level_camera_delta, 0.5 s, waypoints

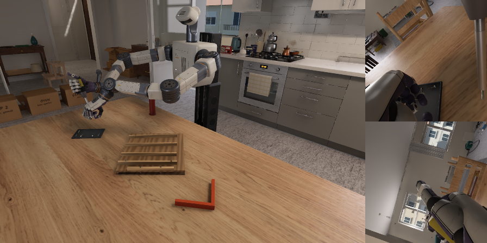R -576 307 1138, 13 -43 -89, -98 5 -17, 0, tips 68 94 79, 22 47 87, 5 43 83, -11 41 80, -29 46 76. L -487 503 1067, -11 99 0, 83 9 54, 3, tips 17 -34 107, 18 -60 108, 7 -43 74, -10 -40 66, -22 -39 59. Base. Camera 564, 1 43 90, 100 -1 0

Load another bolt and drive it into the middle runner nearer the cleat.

R528447488514482537500t497501501i500499496m500499494r500501495l500499498 L496498498500506488501t500500500i500500500m500500500r500500500l500500500 B500500500
